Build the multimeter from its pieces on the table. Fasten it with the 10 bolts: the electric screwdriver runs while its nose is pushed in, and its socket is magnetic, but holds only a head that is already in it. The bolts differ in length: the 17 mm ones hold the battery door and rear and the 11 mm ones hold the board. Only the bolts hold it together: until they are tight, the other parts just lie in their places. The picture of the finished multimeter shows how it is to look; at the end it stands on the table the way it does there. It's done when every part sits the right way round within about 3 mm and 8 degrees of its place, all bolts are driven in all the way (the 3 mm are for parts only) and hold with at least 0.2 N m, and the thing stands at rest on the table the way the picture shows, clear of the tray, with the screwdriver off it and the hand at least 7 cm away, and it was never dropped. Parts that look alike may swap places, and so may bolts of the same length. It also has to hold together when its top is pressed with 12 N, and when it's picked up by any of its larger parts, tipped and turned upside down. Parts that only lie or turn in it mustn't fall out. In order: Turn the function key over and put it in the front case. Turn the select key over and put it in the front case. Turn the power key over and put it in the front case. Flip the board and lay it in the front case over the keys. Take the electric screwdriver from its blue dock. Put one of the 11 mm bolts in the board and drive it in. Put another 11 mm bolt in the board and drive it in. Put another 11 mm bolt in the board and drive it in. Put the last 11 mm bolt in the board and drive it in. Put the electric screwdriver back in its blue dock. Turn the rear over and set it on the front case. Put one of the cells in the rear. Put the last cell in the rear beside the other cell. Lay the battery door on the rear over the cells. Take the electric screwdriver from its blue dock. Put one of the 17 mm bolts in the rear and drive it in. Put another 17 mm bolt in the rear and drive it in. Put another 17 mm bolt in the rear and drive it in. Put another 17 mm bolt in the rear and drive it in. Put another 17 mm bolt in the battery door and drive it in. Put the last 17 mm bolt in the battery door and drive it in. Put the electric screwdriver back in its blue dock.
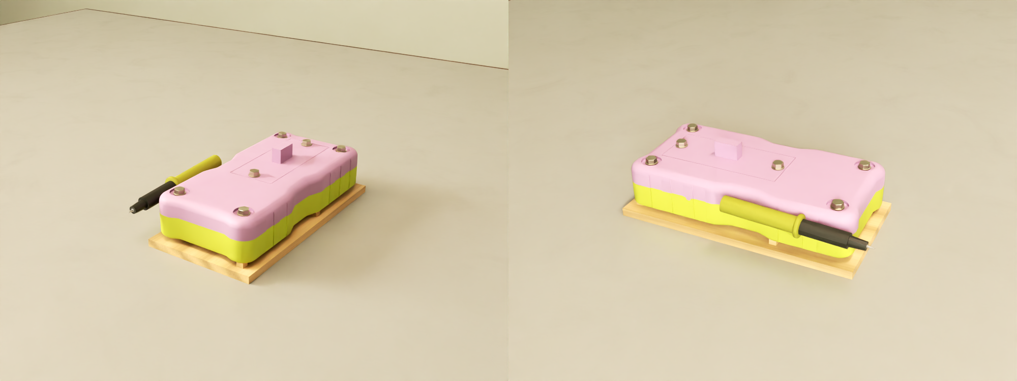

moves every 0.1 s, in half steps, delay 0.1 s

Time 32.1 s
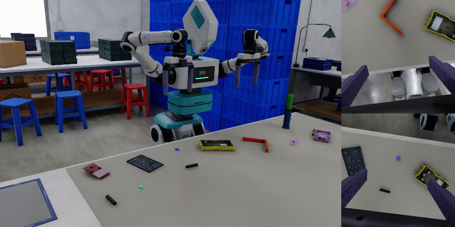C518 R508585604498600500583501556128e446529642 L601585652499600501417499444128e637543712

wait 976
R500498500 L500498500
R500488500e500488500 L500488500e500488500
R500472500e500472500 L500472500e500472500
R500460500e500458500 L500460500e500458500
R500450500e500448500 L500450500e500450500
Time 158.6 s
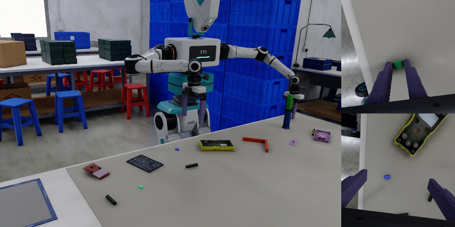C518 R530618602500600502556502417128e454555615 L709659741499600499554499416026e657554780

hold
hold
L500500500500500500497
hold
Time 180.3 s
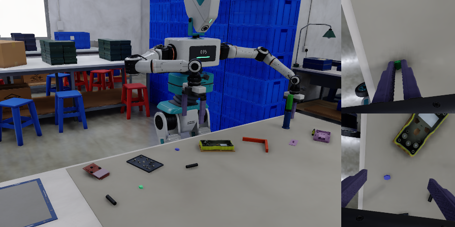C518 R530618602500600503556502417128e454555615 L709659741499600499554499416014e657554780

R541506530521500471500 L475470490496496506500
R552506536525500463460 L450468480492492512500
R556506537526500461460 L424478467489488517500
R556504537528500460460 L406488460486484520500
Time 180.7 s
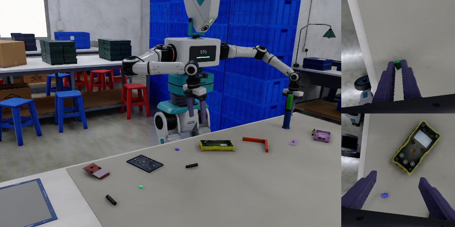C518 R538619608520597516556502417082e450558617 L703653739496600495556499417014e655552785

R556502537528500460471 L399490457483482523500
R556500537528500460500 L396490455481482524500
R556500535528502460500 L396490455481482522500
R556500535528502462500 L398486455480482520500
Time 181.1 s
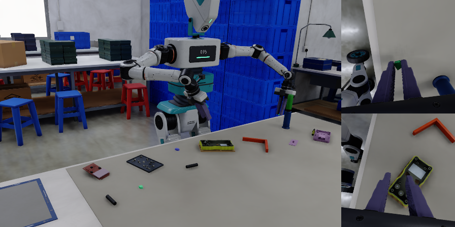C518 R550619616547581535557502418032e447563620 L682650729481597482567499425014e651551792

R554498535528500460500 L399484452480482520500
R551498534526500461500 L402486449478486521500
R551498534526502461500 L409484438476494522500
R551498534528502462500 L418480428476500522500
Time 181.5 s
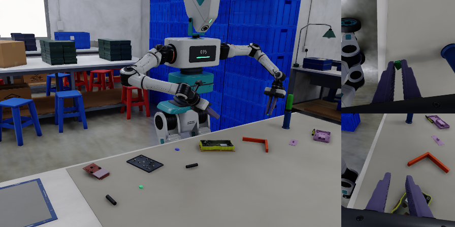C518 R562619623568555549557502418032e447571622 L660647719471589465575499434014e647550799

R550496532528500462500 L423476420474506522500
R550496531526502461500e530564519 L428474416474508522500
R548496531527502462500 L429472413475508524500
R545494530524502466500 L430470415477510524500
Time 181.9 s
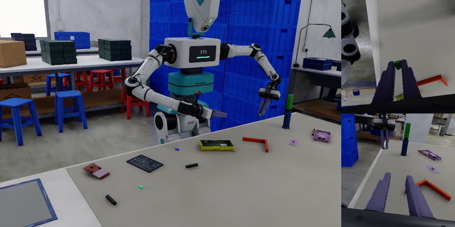C518 R573618630580522556557502418032e453585625 L642641702456575451574499432014e649551795

R542496527515502477500 L431470417477510524500e527512447
R537498525508500488500 L430470420475508524500
R528498517 L430470420477508524500e524516438
R518500513 L430470420477508524500
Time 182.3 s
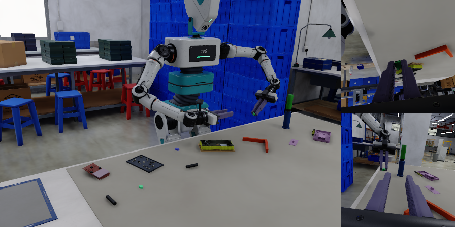C518 R582617635582499557557502418032e461596630 L627634684440556443569500427014e655554783

R508500505 L431468417477508524500
L431470419477508525500e514538429
R500500500 L432468421477508525500
L432466421479508525500
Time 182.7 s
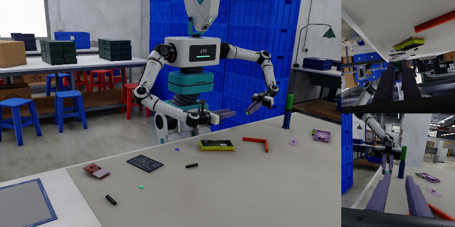C518 R584617637582499557557502418032e463597630 L611627666428534440564500423014e659561768

L432466421480508527500
L433470423482508526500
L437472429483506523500e482548428
L446476441487504518500
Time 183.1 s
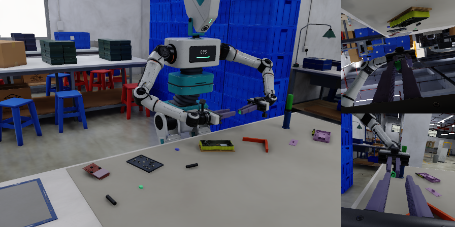C518 R584617637582499557557502418032e462597630 L596620649419510442558500419014e657573751

L461488463493502509500
L478496481497500503500
L491500493
hold
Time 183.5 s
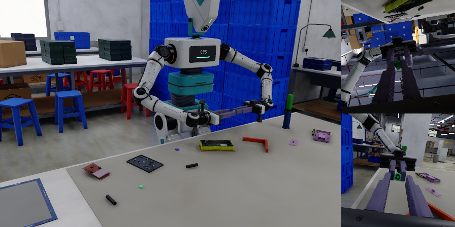C518 R584617637582499557557502418032e462597630 L587617640417499444556500417014e654579741

hold
hold
hold
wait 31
R503500501499500498500
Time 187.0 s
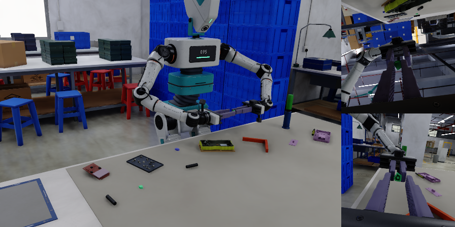C518 R584617637582499557557502418032e462597630 L587617640417499444556500417014e654579741

R506500504497498499500
R509500507497494499500
R512498508497494497500
R512500508
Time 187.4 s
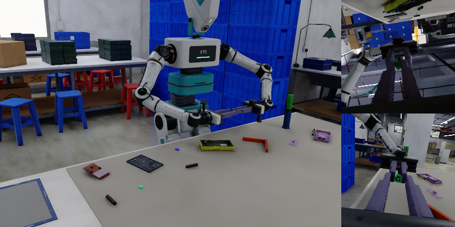C518 R586617638581499559559500419032e464597629 L587617640417499444556500417014e654579741

R507500506
hold
hold
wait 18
R503500501500498500500
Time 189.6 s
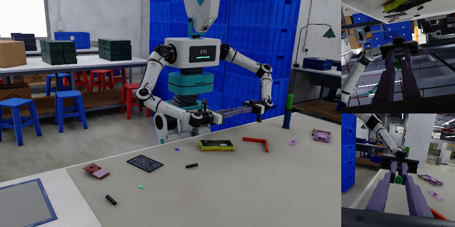C518 R587617639580499560560499420032e466598629 L587617640417499444556500417014e654579741

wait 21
R501500502
hold
hold
L499500498
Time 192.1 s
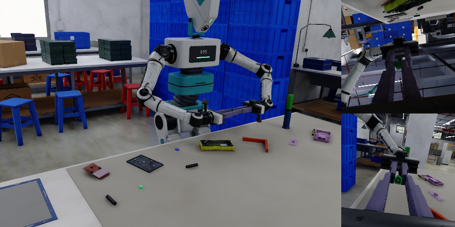C518 R587617639580499560560499420032e466598629 L587617640417499444556500417014e654579741

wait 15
R501500502500498500497
hold
hold
hold
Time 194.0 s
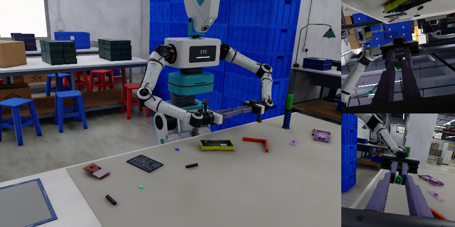C518 R587617639580499560560499420032e466598629 L587617640417499444556500417014e654579741

hold
R501500502500500500497
hold
R501500502500500500497
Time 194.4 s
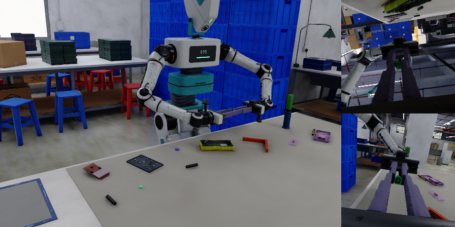C518 R587617639580499560560499420027e466598629 L587617640417499444556500417014e654579741

hold
R501500502500500500497
hold
R501500502500498500497
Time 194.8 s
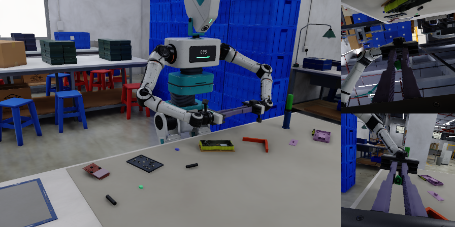C518 R587617639580499560560499420021e466598629 L587617640417499444556500417014e654579741

hold
R501500502500500500497
hold
hold
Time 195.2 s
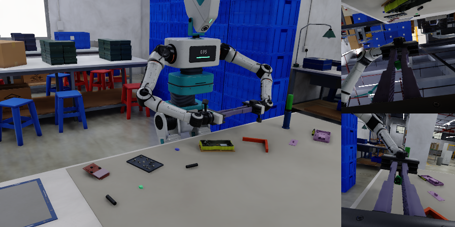C518 R587617639580499560560499420017e466598629 L587617640417499444556500417014e654579741

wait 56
L499500498500500500518
hold
hold
hold
hold
hold
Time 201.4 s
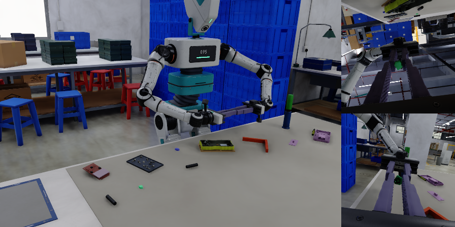C518 R587617639580499560560499420017e466598629 L587617640417499444556500417032e654579741

L500498500
L508500505
L517500511
R499500498 L526502518503500497500
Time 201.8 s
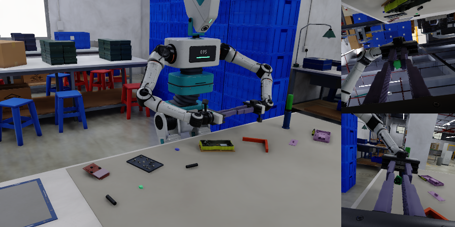C518 R587617640580499560560499420017e466598629 L588617641417499444556500417032e654579741

R495502493498500501500 L530504523507500491500
R488508485494502507500 L524506523514500480500
R482518479488504515500 L517508522520500469500
R480530475481508529500 L512510521525502463500e522418509
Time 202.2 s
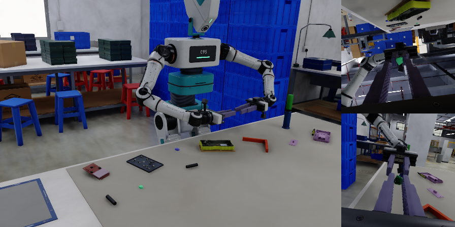C518 R586618638580504560560499420017e465597629 L594618645418513444556500417032e657573746

R483538472473510538500 L511510519526502461500
R483542470473512542500 L515510518528500460500
R480542469473512542500 L516510520528500460500
R480540469474512544500 L515508522528500460500
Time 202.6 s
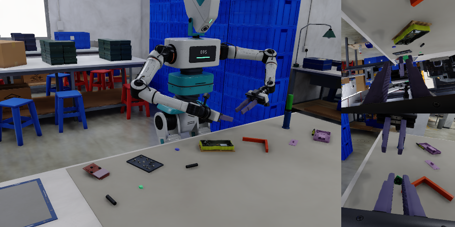C518 R582627632579537550553500415017e459586623 L596620649427546450556499417032e661555747

R480540469474512546500 L515506522528500462500e489400464
R480538469476516545500 L517506522528500462500e480404458
R481536471479522542500 L518506521528500460500e472408453
R484528474487534535500 L517504522525500463500
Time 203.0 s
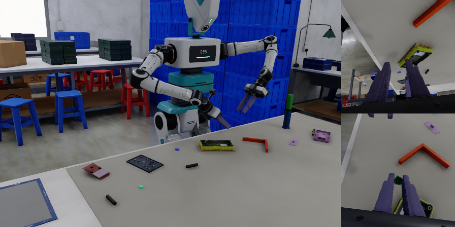C518 R578635626565569532544500410017e460572616 L599622654445575462556499417032e659533740

R487520477491546529500 L516502520522500468500e466430455
R488518479493554526500e513510500 L516502520522500468500e464444456
R487518477497564527500 L517502522525500465500e458448451
R484520474500572528500e538530499 L520502525527500462500e455456448
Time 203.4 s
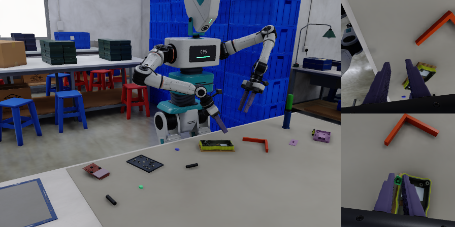C518 R575640621554584506509501400017e464567614 L603623658467591477556499417032e651518730

R484516474502574529500 L522500524526500461500e456466446
R480518480509576529500 L519500523525500465500e462480450
R479518482512576527500 L514498516519500471500e473494461
R480518486516574526500 L508498510513500482500
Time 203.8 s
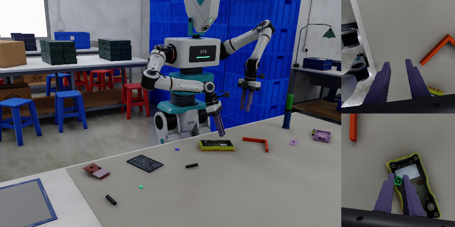C518 R570645615532594485455501411017e474572613 L607624663493600495556499417032e642510720

R483516489519574523500 L504500505505500492500
R482518492520574520500 L501500502
R483518494523572517500
R486514497524566512500
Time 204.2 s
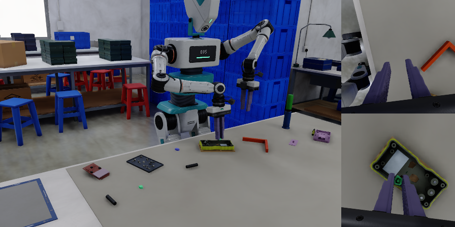C518 R565649613508599489414501449017e486575614 L608624664500600498555499417032e639510716

R491510499520552508500
R496506500512532504500
R497504499505514502500
hold
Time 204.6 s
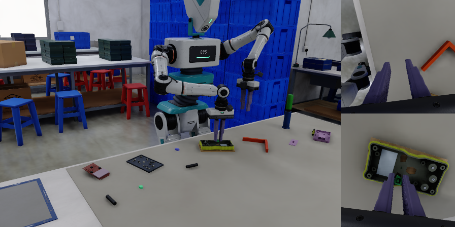C518 R563651613501600501402501481017e490578615 L608624664500600498555499417032e639509716

R500500500
hold
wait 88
R500500500503500501500
R500502500508500504500
